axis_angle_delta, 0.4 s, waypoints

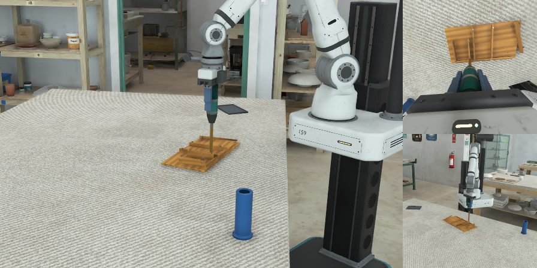R 436 -213 949, 1 0 -100, -94 -35 -1, 35. Base. Camera 1557 851 1335, -68 -67 -30, -71 71 1

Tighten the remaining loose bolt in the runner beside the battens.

position: 0.1 0.1 -0.4; rotation: -0.59 0.81 -0.03 0.1; gripper: 2.5
